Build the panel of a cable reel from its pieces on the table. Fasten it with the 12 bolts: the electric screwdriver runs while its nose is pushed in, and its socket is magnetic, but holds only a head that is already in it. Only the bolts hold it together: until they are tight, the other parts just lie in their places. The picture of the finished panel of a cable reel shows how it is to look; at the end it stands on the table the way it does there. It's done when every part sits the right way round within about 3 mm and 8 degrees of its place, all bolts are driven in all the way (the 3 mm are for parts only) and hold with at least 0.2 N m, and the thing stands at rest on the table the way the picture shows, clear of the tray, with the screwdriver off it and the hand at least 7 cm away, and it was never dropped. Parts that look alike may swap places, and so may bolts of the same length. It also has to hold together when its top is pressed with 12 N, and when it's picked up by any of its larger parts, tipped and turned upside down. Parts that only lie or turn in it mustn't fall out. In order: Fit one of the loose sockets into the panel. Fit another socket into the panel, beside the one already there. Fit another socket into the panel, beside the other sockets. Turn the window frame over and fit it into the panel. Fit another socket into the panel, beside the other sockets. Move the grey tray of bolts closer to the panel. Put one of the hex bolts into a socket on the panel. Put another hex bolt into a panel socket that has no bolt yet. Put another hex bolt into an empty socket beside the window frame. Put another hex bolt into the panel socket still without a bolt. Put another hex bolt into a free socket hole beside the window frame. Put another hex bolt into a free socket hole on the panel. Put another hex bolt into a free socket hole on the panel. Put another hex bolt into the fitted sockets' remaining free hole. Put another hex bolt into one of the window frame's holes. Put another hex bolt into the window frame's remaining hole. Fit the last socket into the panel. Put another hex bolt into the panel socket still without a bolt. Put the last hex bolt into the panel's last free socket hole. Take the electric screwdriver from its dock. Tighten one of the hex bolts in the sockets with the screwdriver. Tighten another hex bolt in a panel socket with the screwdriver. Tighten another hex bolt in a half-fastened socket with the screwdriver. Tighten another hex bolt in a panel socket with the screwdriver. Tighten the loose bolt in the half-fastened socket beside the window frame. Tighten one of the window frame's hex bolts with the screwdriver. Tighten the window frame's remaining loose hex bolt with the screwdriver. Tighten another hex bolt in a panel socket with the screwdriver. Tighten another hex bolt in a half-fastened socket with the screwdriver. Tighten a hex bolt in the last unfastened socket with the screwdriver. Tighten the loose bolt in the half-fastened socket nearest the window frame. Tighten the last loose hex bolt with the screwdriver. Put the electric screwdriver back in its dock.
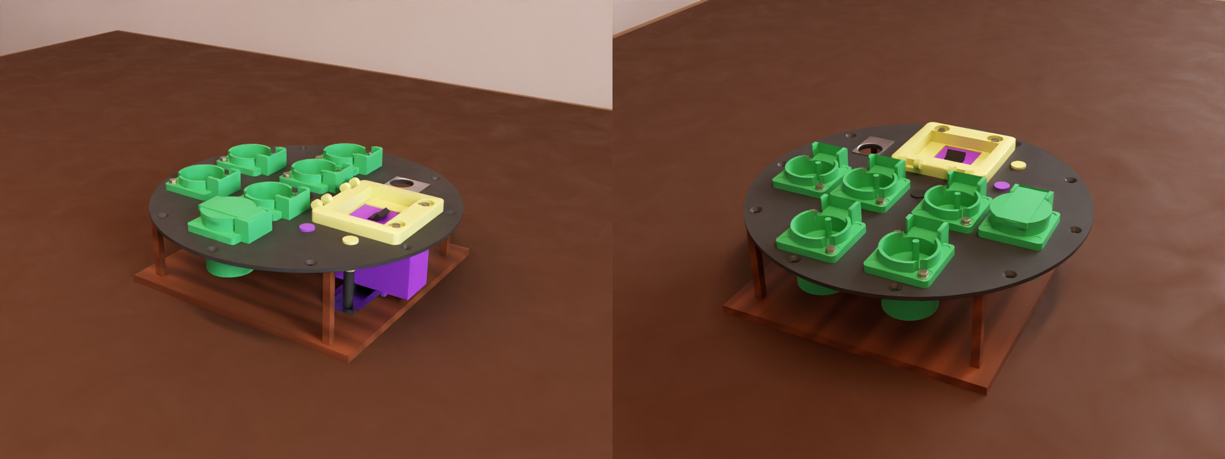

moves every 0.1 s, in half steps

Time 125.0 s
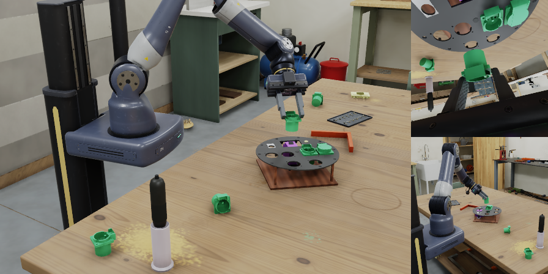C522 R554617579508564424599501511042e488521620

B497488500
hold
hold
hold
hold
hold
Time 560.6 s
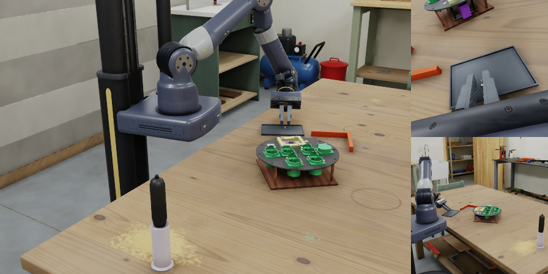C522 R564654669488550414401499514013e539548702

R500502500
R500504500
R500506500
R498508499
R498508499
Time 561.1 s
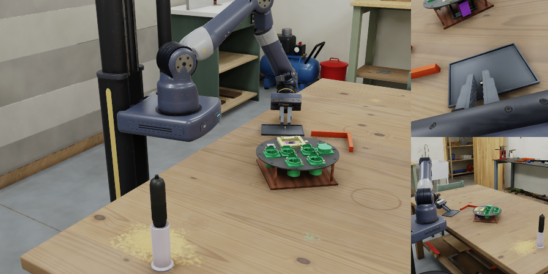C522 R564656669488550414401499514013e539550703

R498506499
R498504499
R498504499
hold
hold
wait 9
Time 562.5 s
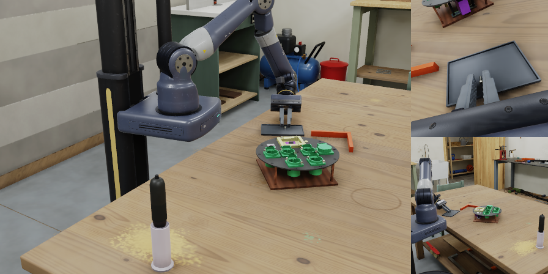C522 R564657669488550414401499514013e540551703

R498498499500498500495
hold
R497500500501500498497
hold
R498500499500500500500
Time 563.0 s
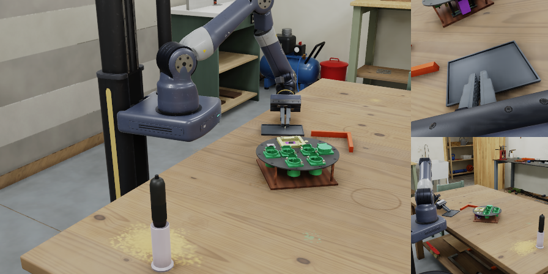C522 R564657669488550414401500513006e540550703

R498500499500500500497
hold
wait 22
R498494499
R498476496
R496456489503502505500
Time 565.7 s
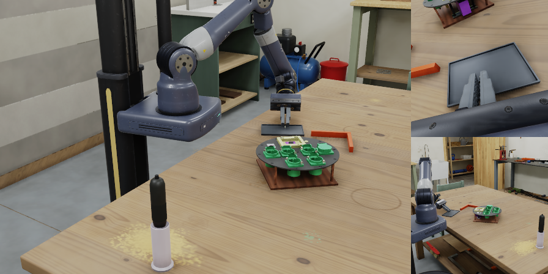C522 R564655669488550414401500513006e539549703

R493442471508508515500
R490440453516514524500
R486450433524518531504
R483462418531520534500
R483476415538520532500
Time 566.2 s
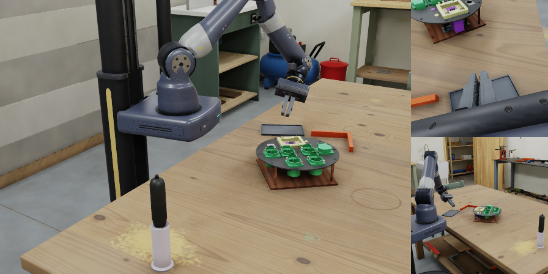C522 R561642655465560428407473524006e537536685

R484482413542520528500
R484486413544518522500
R481488414545518515500
R482488416546514507500
R483490415547512503500
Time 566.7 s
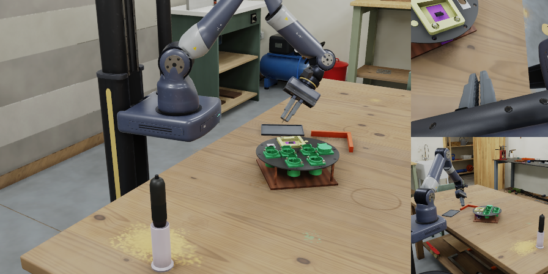C522 R557638631443575465418447521006e534531658

R481490414547508497500
R481488414545506491500
R481488414543504486500
R483490415541502482500
R481488414539498478500
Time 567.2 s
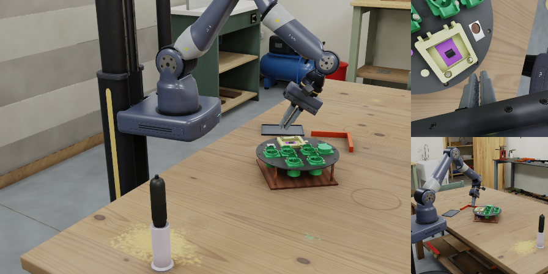C522 R552635608449586503414449503006e525529636

R481488411536496473500
R481488411533492467500
R481490411527490465500
R481494414522488464500
R484502423518488466500
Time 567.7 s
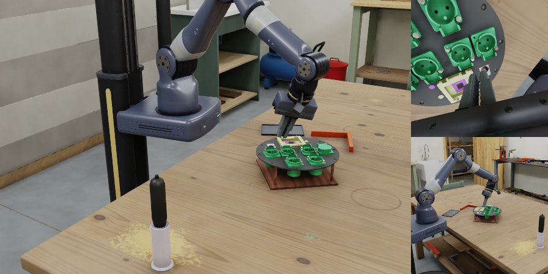C522 R548633584475593528403479485006e514531619

R486508433511488468500
R489512448506488474500
R493516468504492483500
R496518483502496491500
hold
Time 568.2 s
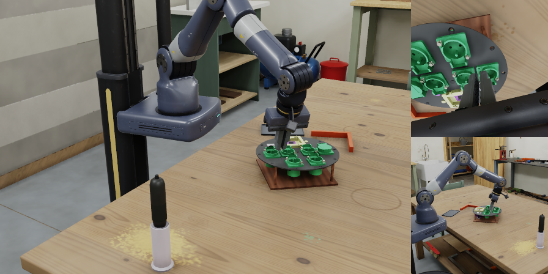C522 R545637572492594533403500476006e509535610

hold
hold
hold
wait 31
R500502500
R500506500
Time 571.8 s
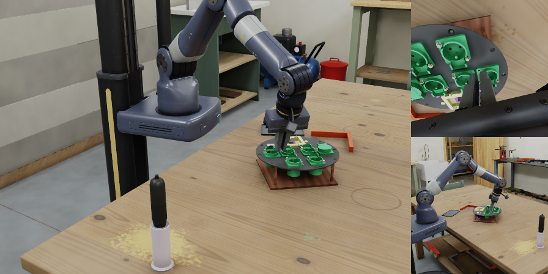C522 R545637572492594533403500476006e509535610

R500510500
R499510502
R499510502
R499508502
R499506502
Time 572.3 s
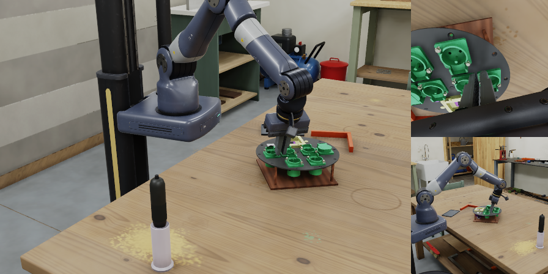C522 R545640571492594533403500476006e510536609

R499504502
hold
R499502502
hold
R498502499
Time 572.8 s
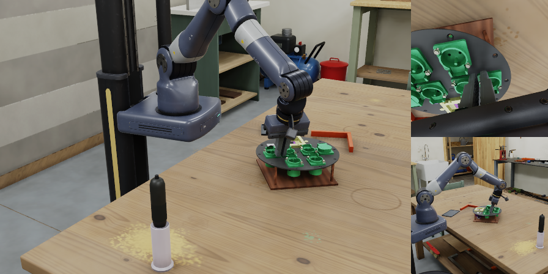C522 R545641572492594533403500476006e510537608

R498502499
hold
hold
hold
hold
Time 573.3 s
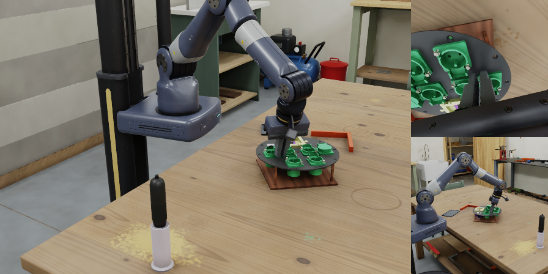C522 R545642571492594533403500476006e510537608

hold
hold
hold
hold
hold
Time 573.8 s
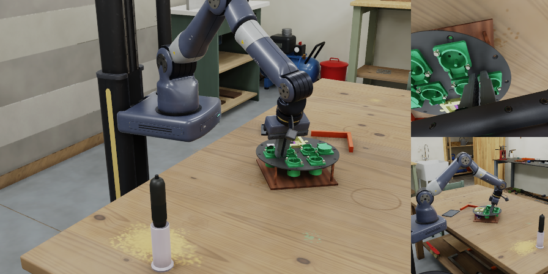C522 R545642571492594533403500476006e510537608

R499498502500498500514
R499498502500498500503
hold
hold
hold
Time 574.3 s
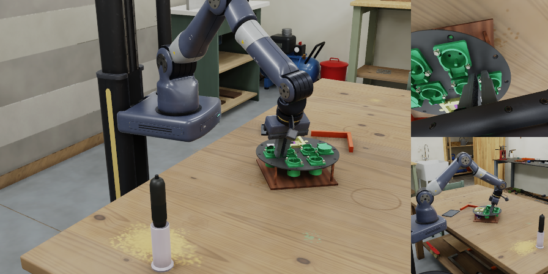C522 R545642571491594533403500475008e510537608

hold
hold
hold
hold
hold
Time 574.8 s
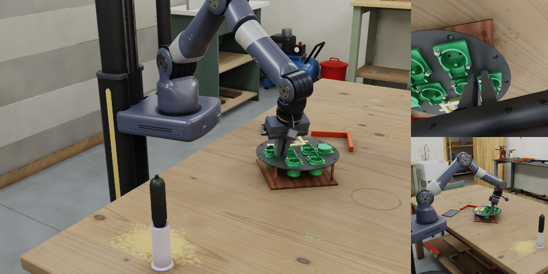C522 R545642571491594533403500475008e510537608

hold
hold
hold
hold
hold
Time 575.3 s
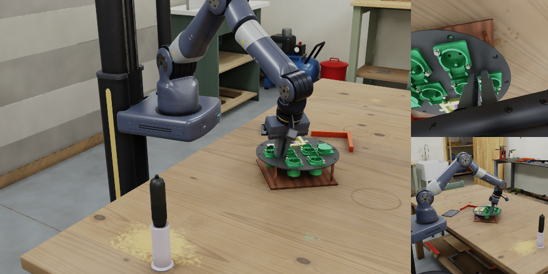C522 R545642571491594533403500475008e510537608

hold
hold
hold
hold
hold
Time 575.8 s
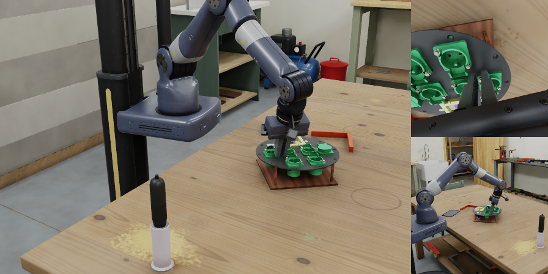C522 R545642571491594533403500475008e510537608

hold
hold
hold
hold
hold
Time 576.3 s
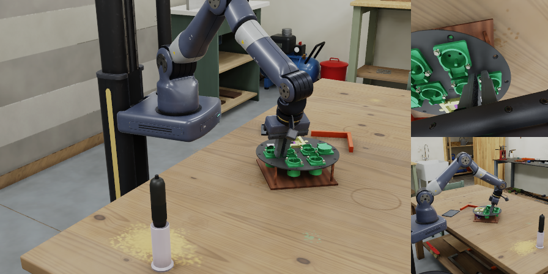C522 R545642571491594533403500475008e510537608

hold
hold
hold
hold
hold
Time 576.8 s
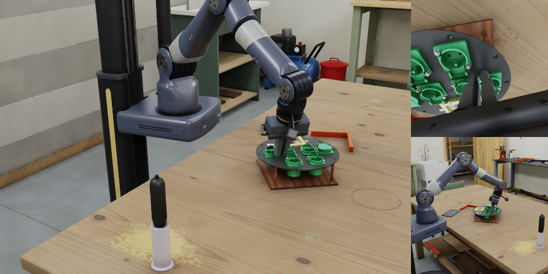C522 R545642571491594533403500475008e510537608

hold
hold
hold
hold
hold
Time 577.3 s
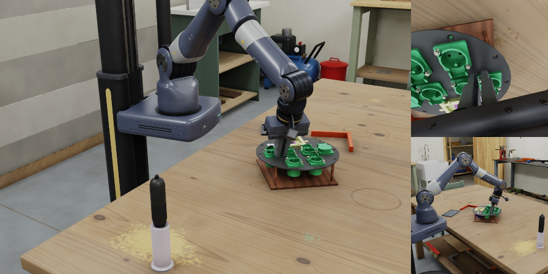C522 R545642571491594533403500475008e510537608

hold
hold
hold
hold
hold
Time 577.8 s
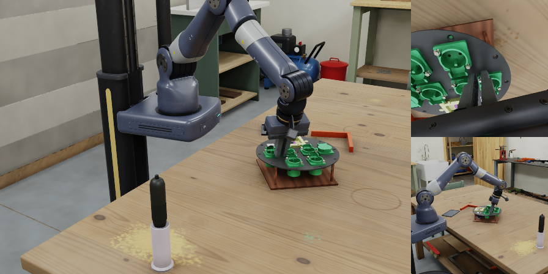C522 R545642571491594533403500475008e510537608

hold
hold
hold
hold
hold
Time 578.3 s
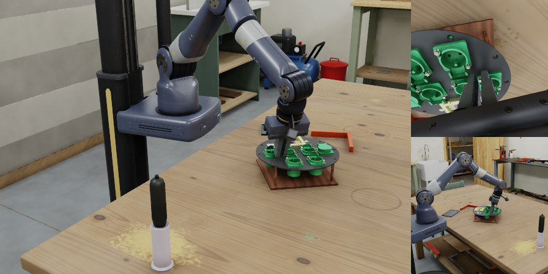C522 R545642571491594533403500475008e510537608

hold
hold
hold
hold
hold
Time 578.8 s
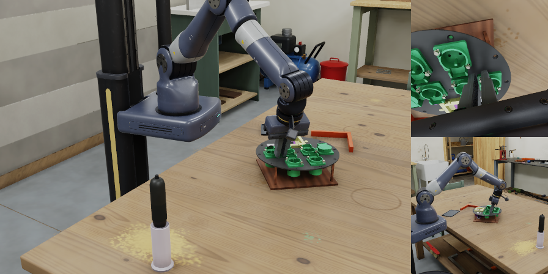C522 R545642571491594533403500475008e510537608

hold
hold
hold
hold
hold
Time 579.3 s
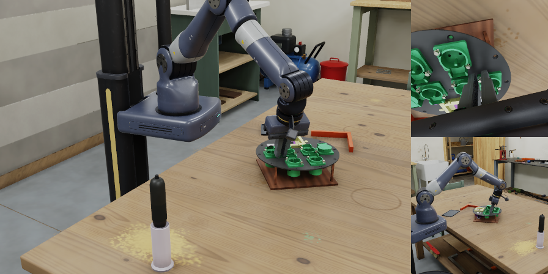C522 R545642571491594533403500475008e510537608

hold
hold
hold
hold
hold
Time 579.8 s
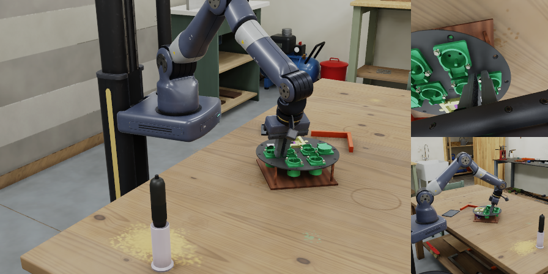C522 R545642571491594533403500475008e510537608

hold
hold
hold
hold
hold
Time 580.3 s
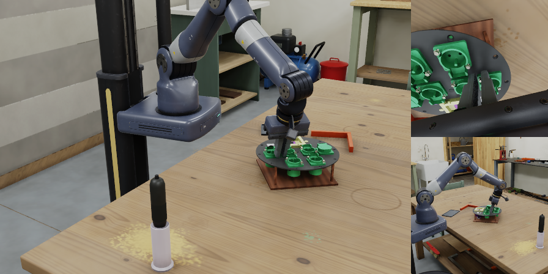C522 R545642571491594533403500475008e510537608

hold
hold
hold
hold
R497494500
R495478496498504499500
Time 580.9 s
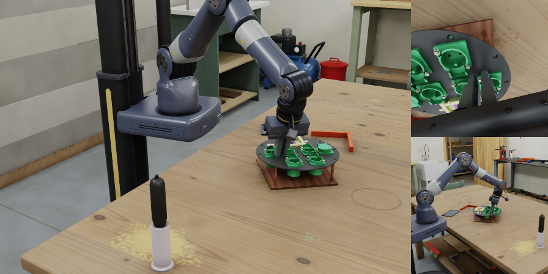C522 R545641571491594533403500475008e510537608

R488460487497508500540
R472448471493516505540
R459440455489524507538
R451440446485530506500
R447438439485534506500
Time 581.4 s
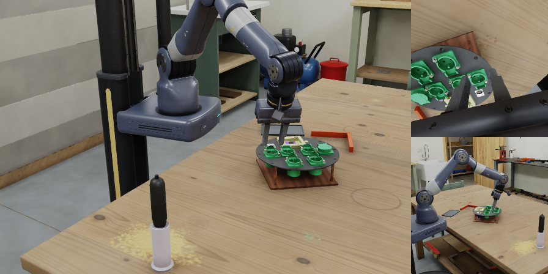C522 R537628562494596527400495493039e503531610

R445440438485534506500
R446442436485534506500
R446442436486534504500
R445444438487534502500
R443442437486534501500
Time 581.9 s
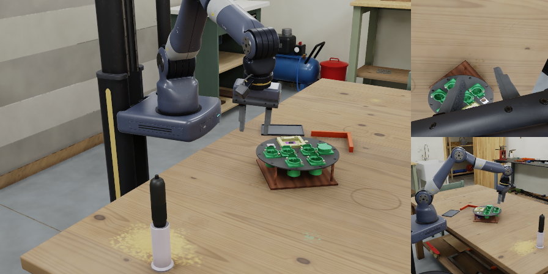C522 R523612545497599516404493526050e493527609

R446442436486534501500
R447444439486534501500
R451448446487532500500
R456454453487528500500
R465464460490522499500
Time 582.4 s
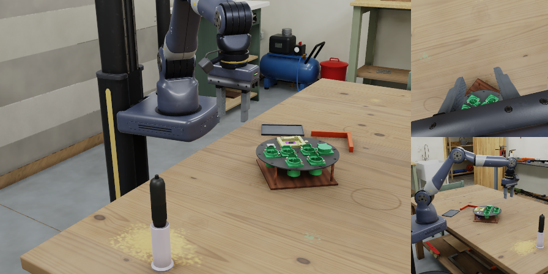C522 R509598529500600504416498554050e486527607

R476472472494516500500
R484480481496512499500
R494490492
hold
R499500502
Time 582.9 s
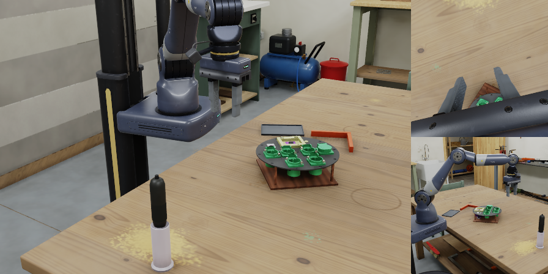C522 R505593524500600500421500562050e484528606

hold
hold
B499495500
B497484500
B494471500
B491460500
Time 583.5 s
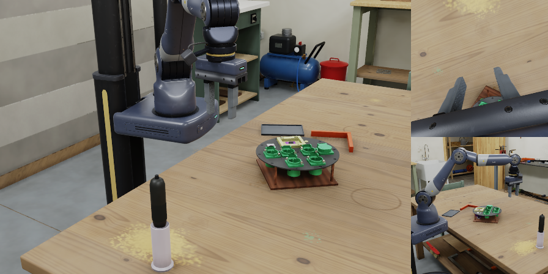C522 R502593519500600500421500562050e480528600

B490452500
B488444500
B487441500
B487439500
B488442500
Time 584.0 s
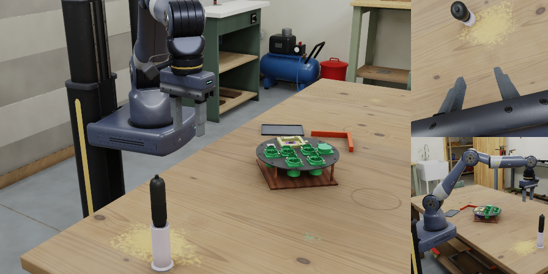C522 R483593493500600500421500562050e463528575

B489447500
B490452500
B492462500
B495474500
B498488500
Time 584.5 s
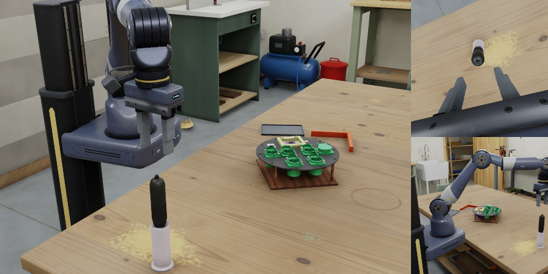C522 R470594473501600500421500562050e449528556

hold
hold
hold
hold
hold
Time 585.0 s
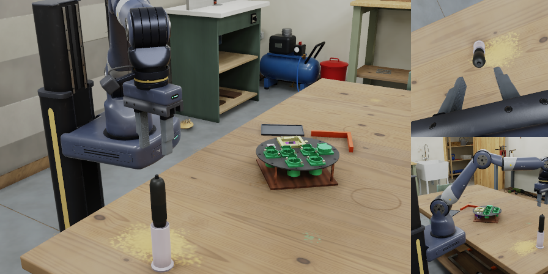C522 R470593473500600500421500562050e449528555

hold
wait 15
R499510502
R498526499
R497536497
R496538499
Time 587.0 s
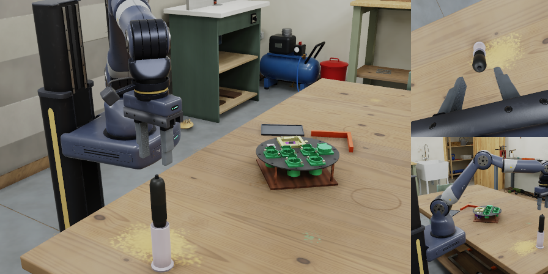C522 R470600473500600500421500562050e449529554

R497532500
R499524502
R500514503
hold
hold
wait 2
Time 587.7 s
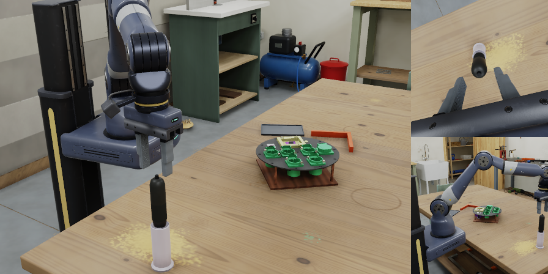C522 R470604473500600500421500562050e449529553

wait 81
R500506500
R500522500
R500540500
R499556502
R499558502
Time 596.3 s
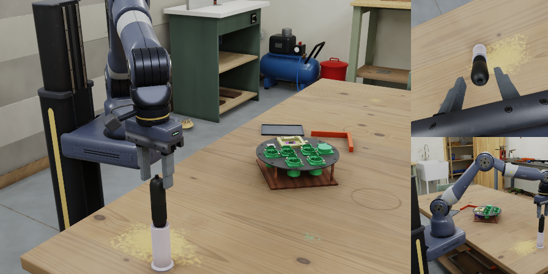C522 R470613472500600500421500562050e450531551

R500552503
R500542503
R500530500
R499518502
hold
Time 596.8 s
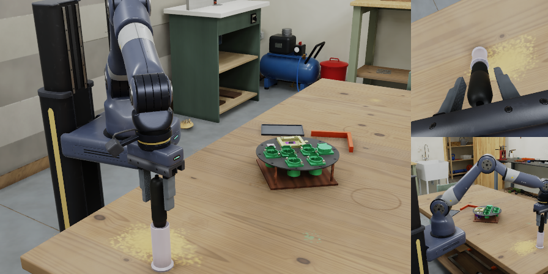C522 R470623472500600500421500562050e450534549

R500500503500500500460
R502498501500500500460
R500498500500500500460
R499498502500500500462
hold
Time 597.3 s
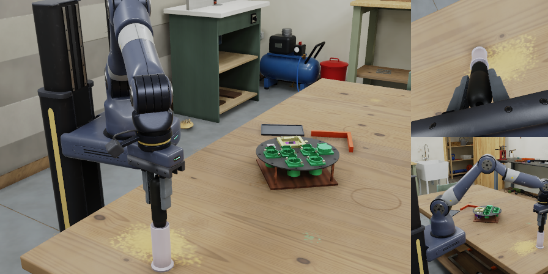C522 R470623472500600500421500562031e450534549

hold
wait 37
R499494502
R499476502
R499450502
R500422500
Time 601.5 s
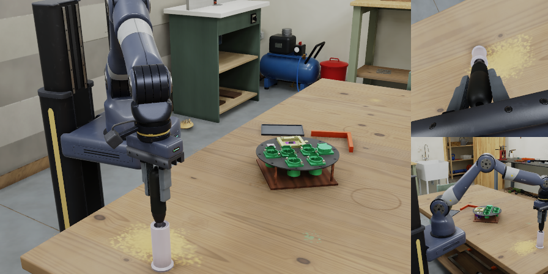C522 R470617472500600501421500562031e450533550

R500408500
R500400503
R506402508
R522412521
R539432538
